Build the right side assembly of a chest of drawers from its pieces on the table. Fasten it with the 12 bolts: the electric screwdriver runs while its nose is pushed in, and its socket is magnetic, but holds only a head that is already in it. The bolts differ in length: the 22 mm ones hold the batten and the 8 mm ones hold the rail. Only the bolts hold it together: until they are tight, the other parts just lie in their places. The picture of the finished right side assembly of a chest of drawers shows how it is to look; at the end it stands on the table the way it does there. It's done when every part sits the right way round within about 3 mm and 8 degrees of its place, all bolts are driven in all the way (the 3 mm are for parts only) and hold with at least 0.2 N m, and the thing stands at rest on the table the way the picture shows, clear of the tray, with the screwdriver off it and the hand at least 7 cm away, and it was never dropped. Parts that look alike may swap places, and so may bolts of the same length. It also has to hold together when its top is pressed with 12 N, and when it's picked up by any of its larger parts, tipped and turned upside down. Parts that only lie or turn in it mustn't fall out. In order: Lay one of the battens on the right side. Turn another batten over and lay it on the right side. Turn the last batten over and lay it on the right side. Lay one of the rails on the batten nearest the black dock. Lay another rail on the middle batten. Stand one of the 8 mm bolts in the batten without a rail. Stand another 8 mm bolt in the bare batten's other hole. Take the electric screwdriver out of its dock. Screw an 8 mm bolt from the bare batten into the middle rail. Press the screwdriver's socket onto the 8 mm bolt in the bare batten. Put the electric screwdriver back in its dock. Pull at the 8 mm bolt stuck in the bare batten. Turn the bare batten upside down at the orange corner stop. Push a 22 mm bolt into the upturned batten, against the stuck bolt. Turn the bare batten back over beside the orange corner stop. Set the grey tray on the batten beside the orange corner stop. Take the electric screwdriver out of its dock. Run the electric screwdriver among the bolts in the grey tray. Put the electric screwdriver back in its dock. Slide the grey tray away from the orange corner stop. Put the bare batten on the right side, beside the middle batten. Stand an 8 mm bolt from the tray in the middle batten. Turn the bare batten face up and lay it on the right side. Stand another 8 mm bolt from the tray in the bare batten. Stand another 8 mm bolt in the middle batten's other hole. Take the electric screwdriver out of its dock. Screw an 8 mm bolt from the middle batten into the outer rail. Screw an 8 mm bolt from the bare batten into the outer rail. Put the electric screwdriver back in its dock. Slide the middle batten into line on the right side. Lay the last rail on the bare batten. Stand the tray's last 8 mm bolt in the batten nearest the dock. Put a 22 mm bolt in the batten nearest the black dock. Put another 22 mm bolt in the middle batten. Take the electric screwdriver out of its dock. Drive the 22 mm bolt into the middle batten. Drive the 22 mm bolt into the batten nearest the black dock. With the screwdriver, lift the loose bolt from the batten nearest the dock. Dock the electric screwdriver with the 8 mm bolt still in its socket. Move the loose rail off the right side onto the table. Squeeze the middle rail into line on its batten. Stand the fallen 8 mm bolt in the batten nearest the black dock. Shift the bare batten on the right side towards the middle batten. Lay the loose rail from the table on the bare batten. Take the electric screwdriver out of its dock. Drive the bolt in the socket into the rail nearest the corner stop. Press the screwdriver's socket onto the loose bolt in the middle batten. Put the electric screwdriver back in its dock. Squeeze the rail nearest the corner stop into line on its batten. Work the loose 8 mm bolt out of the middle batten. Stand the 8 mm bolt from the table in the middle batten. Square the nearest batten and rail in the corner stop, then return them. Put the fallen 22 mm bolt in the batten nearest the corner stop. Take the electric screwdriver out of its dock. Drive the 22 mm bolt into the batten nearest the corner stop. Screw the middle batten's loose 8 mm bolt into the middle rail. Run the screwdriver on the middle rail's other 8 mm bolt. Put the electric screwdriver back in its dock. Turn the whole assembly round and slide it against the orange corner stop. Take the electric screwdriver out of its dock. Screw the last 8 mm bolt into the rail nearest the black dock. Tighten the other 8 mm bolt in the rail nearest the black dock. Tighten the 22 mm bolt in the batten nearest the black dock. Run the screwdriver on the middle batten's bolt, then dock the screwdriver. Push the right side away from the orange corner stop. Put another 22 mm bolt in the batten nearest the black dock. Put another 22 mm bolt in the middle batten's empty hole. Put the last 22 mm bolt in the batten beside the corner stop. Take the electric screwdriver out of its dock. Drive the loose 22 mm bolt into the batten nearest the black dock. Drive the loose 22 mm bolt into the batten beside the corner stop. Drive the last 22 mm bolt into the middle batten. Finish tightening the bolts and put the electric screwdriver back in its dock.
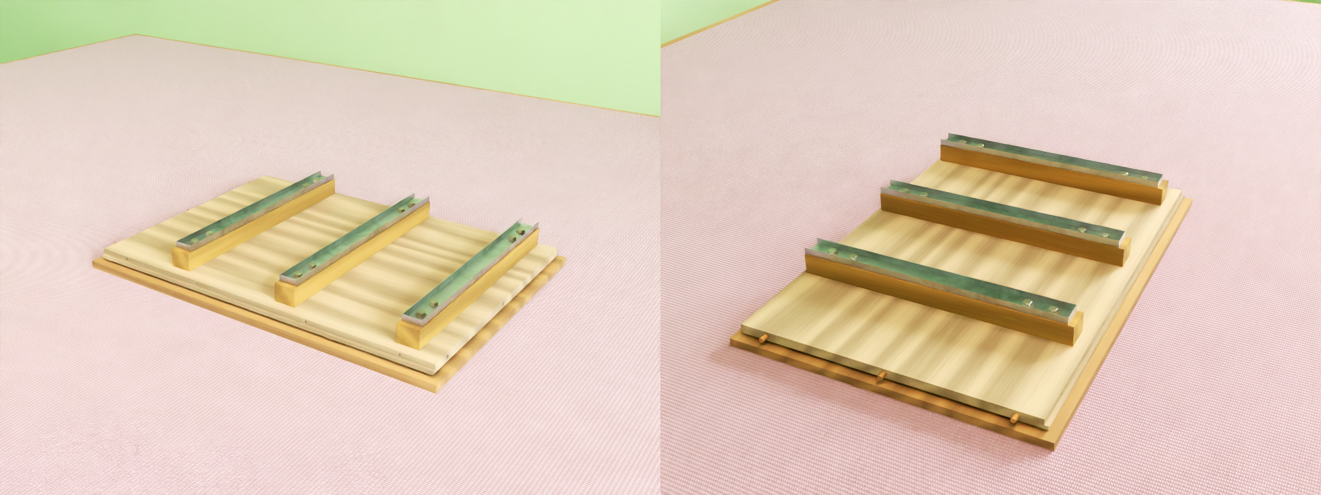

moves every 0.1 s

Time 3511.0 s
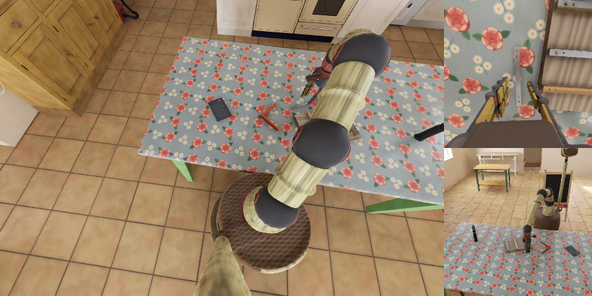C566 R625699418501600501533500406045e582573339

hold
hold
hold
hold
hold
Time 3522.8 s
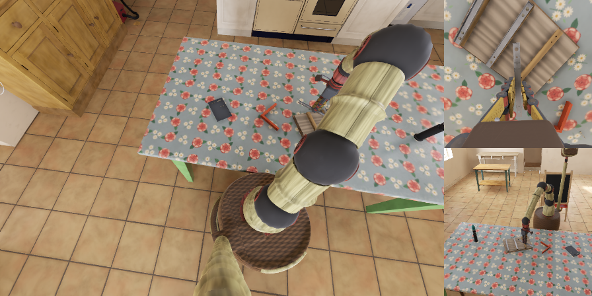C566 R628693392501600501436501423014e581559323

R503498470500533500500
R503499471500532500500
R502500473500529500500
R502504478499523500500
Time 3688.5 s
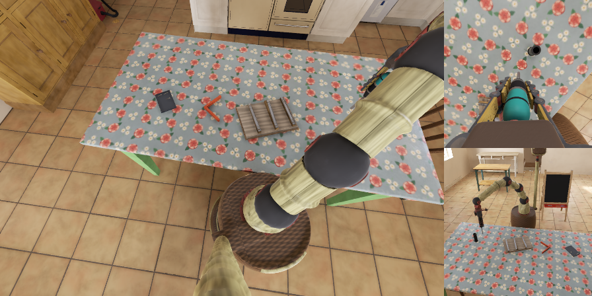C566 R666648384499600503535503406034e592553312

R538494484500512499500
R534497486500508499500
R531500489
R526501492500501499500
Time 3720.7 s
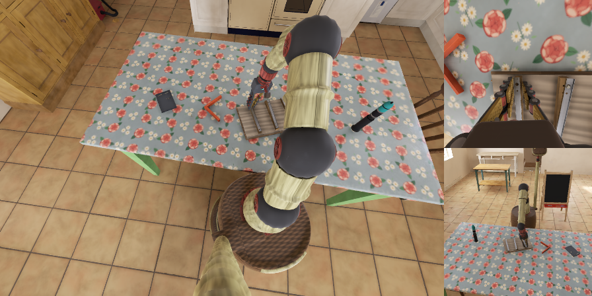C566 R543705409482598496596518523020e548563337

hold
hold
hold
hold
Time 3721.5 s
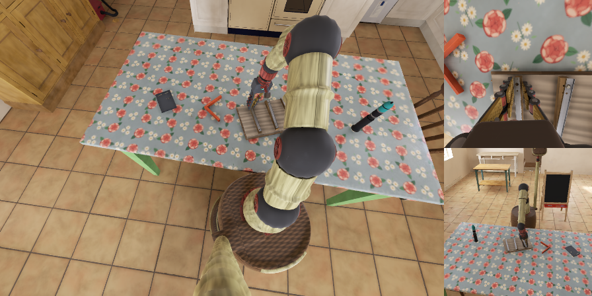C566 R543705409482598496596518523020e548563337

hold
hold
hold
hold
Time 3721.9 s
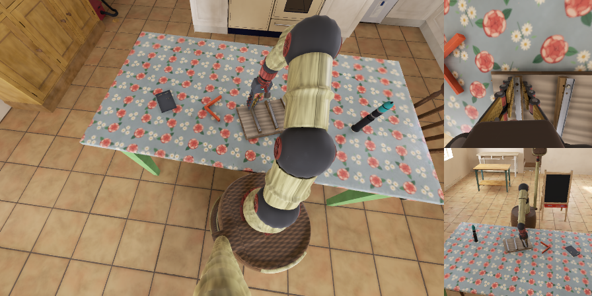C566 R543705409482598496596518523020e548563337

hold
hold
hold
hold
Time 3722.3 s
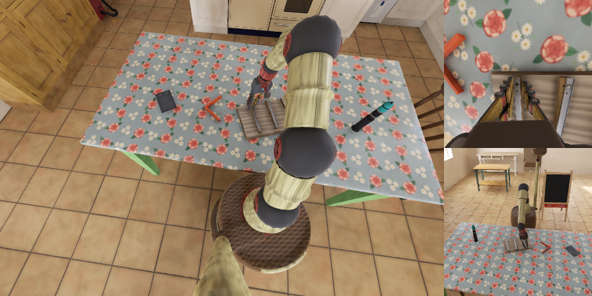C566 R543705409482598496596518523020e548563337

hold
hold
hold
hold
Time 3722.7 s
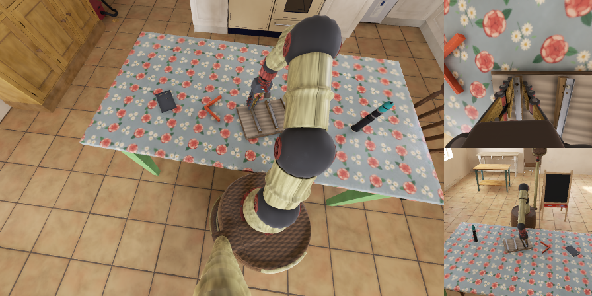C566 R543705409482598496596518523020e548563337

hold
hold
hold
hold
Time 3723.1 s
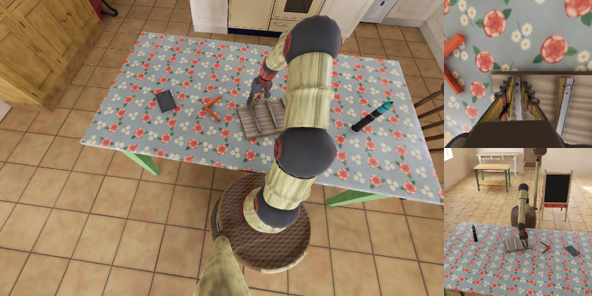C566 R543705409482598496596518523020e548563337

hold
hold
hold
hold
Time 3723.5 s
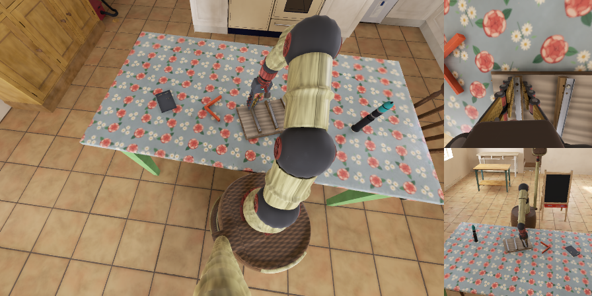C566 R543705409482598496596518523020e548563337

hold
hold
hold
hold
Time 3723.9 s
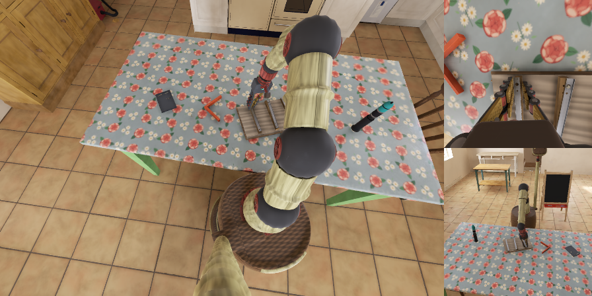C566 R543705409482598496596518523020e548563337

hold
hold
hold
hold
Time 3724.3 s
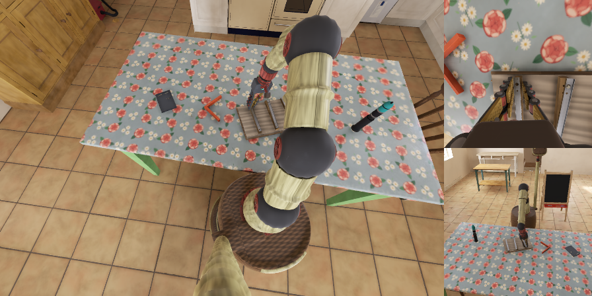C566 R543705409482598496596518523020e548563337

hold
hold
hold
hold
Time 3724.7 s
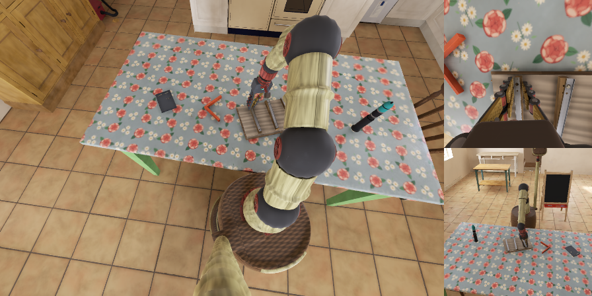C566 R543705409482598496596518523020e548563337

hold
hold
hold
hold
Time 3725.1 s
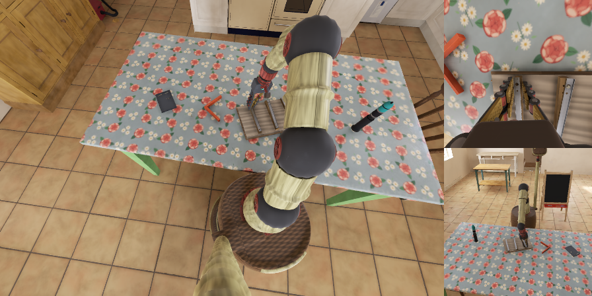C566 R543705409482598496596518523020e548563337

hold
hold
hold
hold
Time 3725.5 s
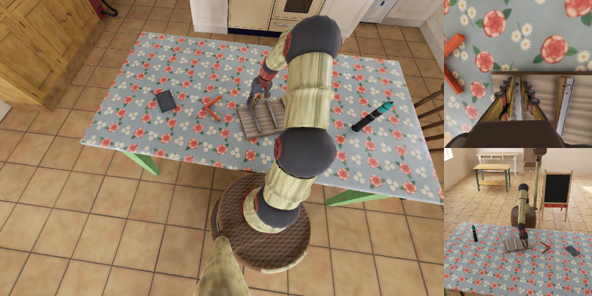C566 R543705409482598496596518523020e548563337

hold
hold
hold
hold
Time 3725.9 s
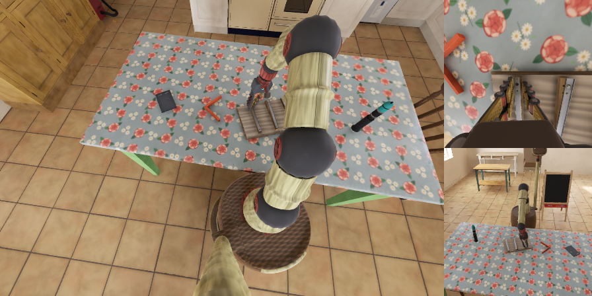C566 R543705409482598496596518523020e548563337

hold
hold
hold
hold
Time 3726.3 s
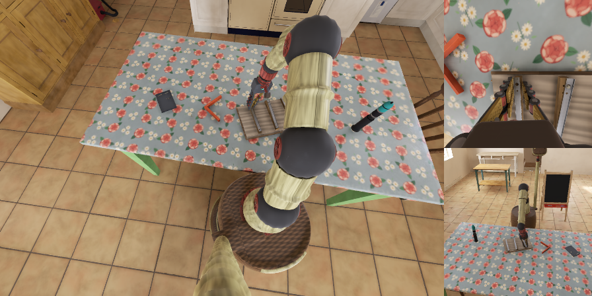C566 R543705409482598496596518523020e548563337

hold
hold
hold
hold
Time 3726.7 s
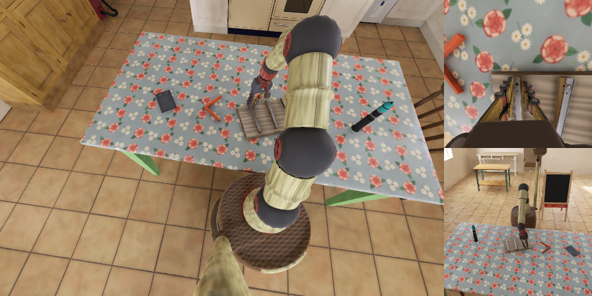C566 R543705409482598496596518523020e548563337

hold
hold
hold
hold
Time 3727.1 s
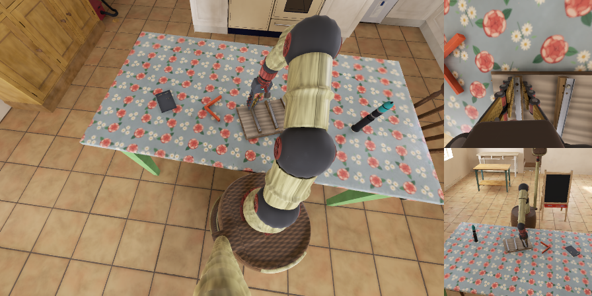C566 R543705409482598496596518523020e548563337

hold
hold
hold
hold
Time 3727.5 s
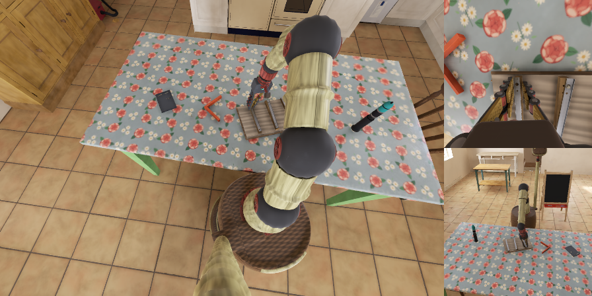C566 R543705409482598496596518523020e548563337

hold
hold
hold
hold
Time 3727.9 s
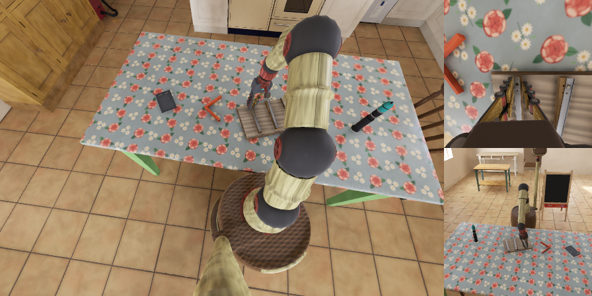C566 R543705409482598496596518523020e548563337

hold
hold
hold
hold
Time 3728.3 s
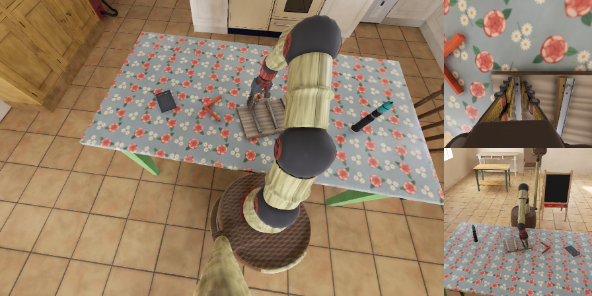C566 R543705409482598496596518523020e548563337

hold
hold
hold
hold
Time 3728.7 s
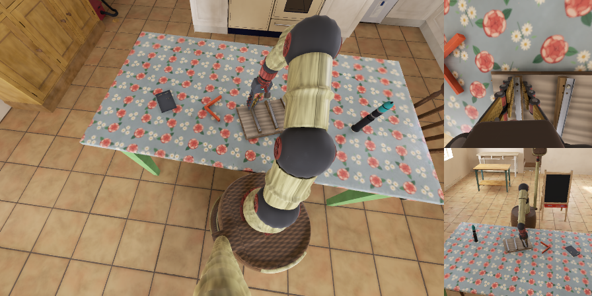C566 R543705409482598496596518523020e548563337

hold
hold
hold
hold
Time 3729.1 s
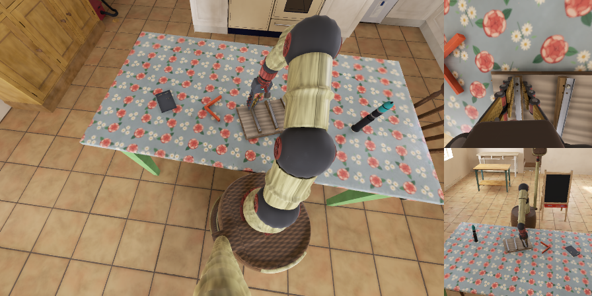C566 R543705409482598496596518523020e548563337

hold
hold
hold
hold
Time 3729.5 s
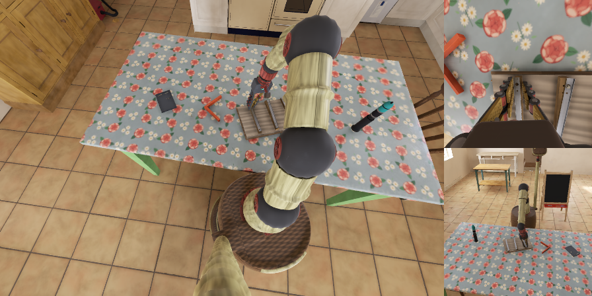C566 R543705409482598496596518523020e548563337

hold
hold
hold
hold
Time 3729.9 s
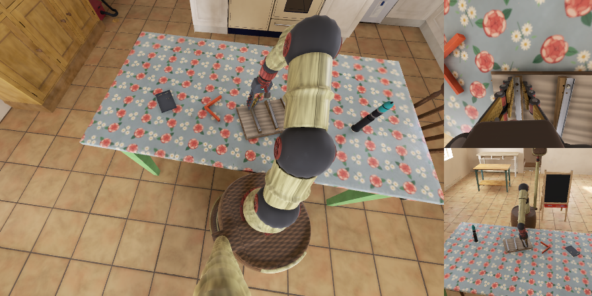C566 R543705409482598496596518523020e548563337

hold
hold
hold
hold
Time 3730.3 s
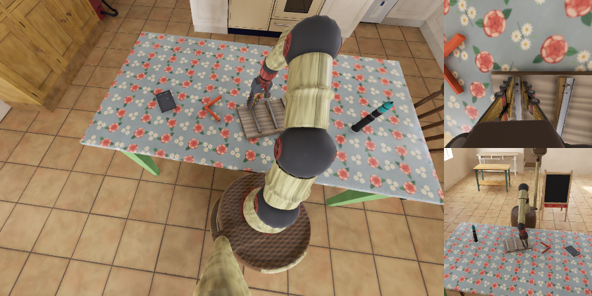C566 R543705409482598496596518523020e548563337

hold
hold
hold
hold
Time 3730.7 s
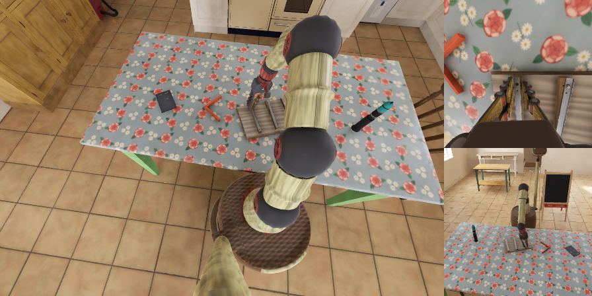C566 R543705409482598496596518523020e548563337

hold
hold
hold
hold
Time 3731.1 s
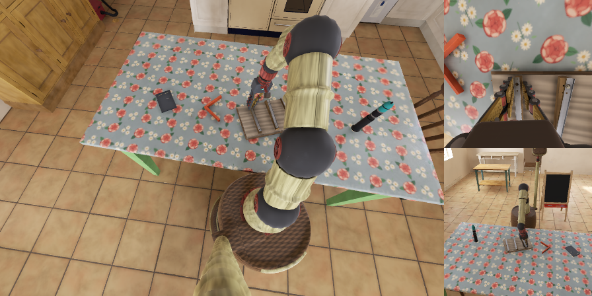C566 R543705409482598496596518523020e548563337

R499498499500500500490
hold
hold
hold
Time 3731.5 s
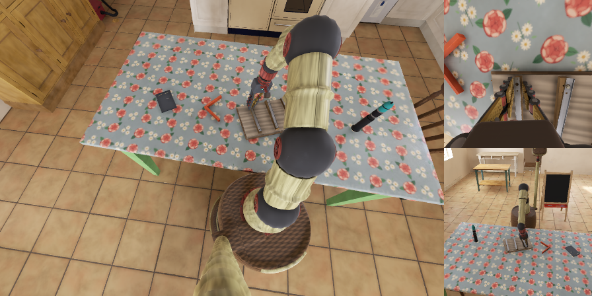C566 R543705409482598496596518523019e548563337

hold
hold
hold
hold
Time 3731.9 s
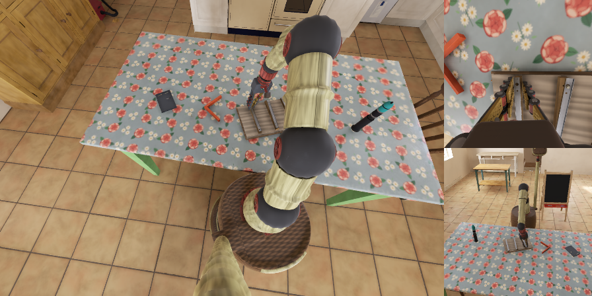C566 R543705409482598496596518523019e548563337

hold
hold
hold
hold
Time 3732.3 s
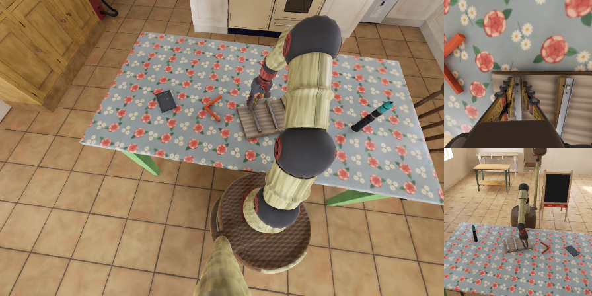C566 R543705409482598496596518523019e548563337

hold
hold
hold
hold
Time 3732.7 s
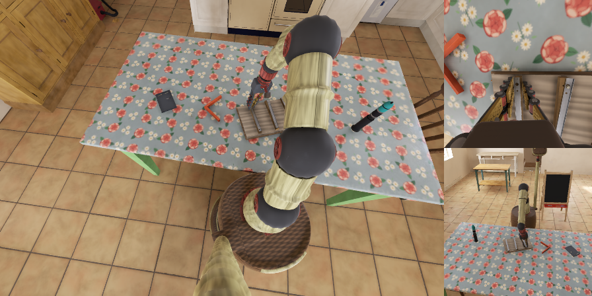C566 R543705409482598496596518523019e548563337

hold
hold
hold
hold
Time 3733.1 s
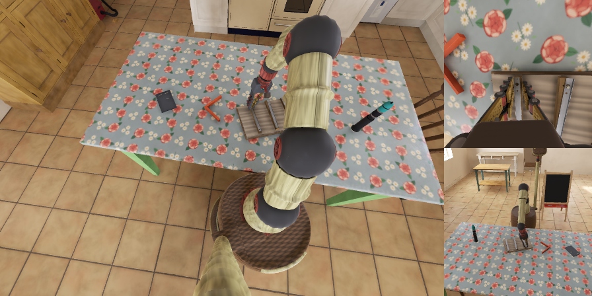C566 R543705409482598496596518523019e548563337

hold
hold
hold
hold
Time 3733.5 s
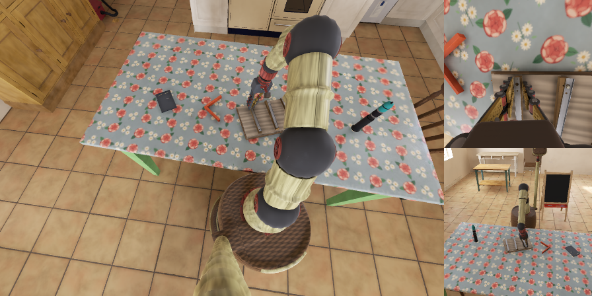C566 R543705409482598496596518523019e548563337

hold
hold
hold
hold
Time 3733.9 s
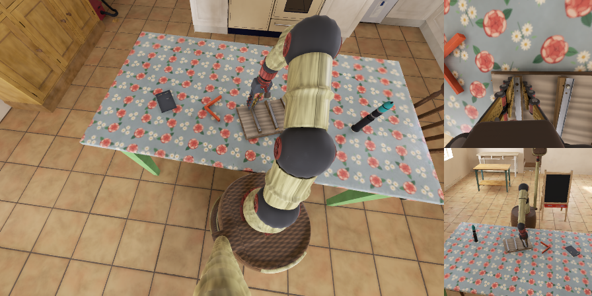C566 R543705409482598496596518523019e548563337

hold
hold
hold
hold
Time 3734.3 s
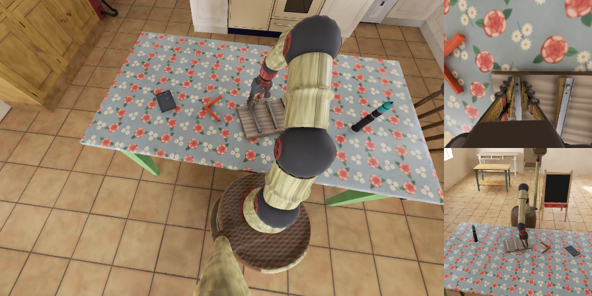C566 R543705409482598496596518523019e548563337

hold
hold
hold
hold
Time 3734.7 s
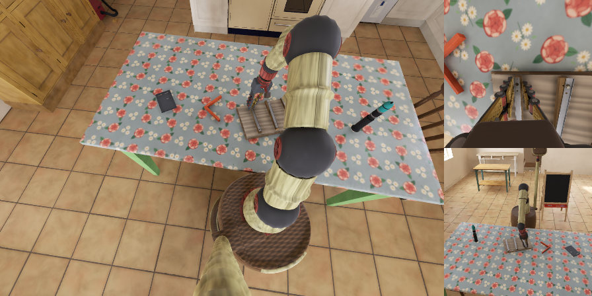C566 R543705409482598496596518523019e548563337

hold
hold
hold
hold
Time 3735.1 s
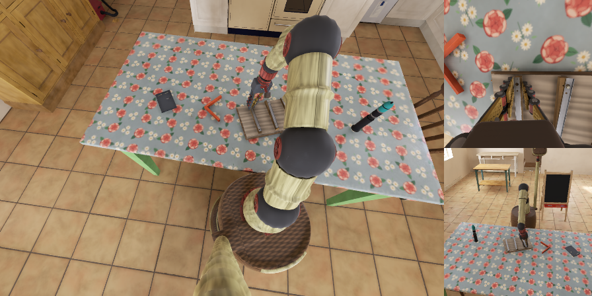C566 R543705409482598496596518523019e548563337

hold
hold
hold
hold
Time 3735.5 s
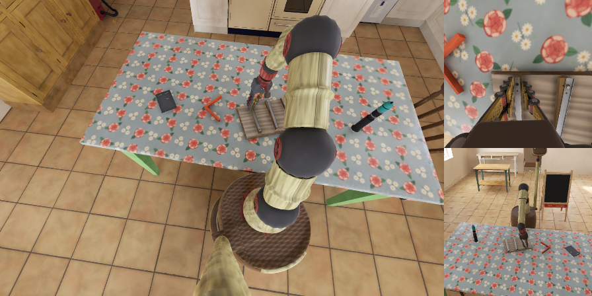C566 R543705409482598496596518523019e548563337

hold
hold
hold
hold
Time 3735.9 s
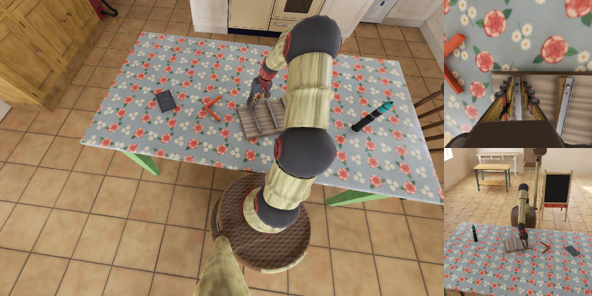C566 R543705409482598496596518523019e548563337

hold
hold
hold
hold
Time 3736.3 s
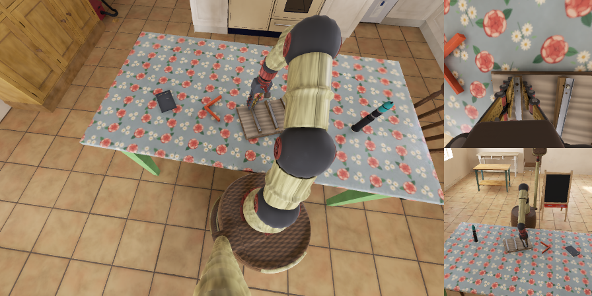C566 R543705409482598496596518523019e548563337

hold
hold
hold
hold
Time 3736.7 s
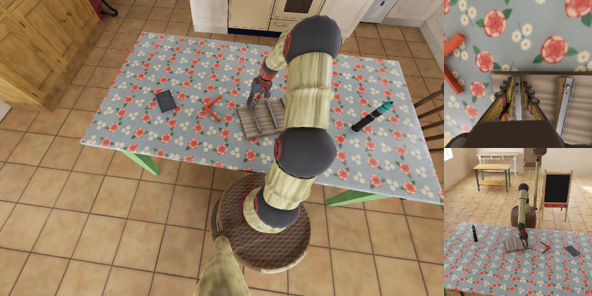C566 R543705409482598496596518523019e548563337

hold
hold
hold
hold
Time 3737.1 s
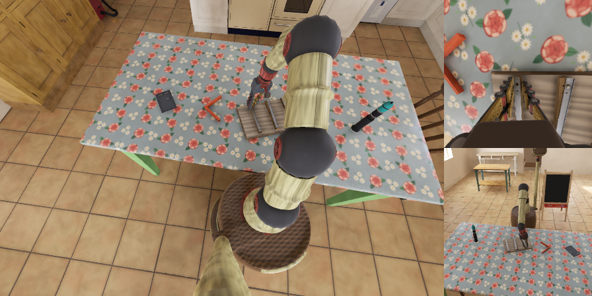C566 R543705409482598496596518523019e548563337

hold
hold
hold
hold
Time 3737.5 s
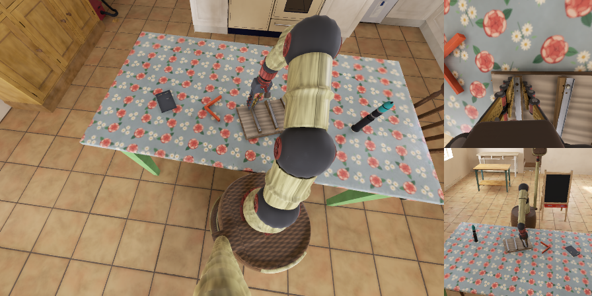C566 R543705409482598496596518523019e548563337

hold
hold
hold
hold
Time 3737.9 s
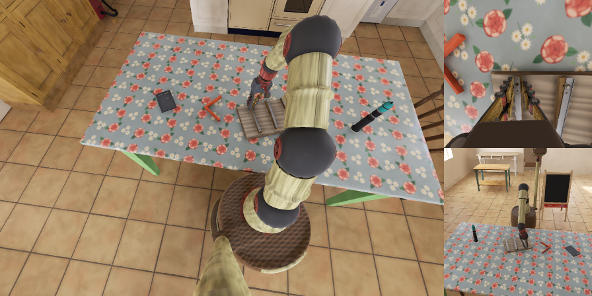C566 R543705409482598496596518523019e548563337

hold
hold
hold
hold
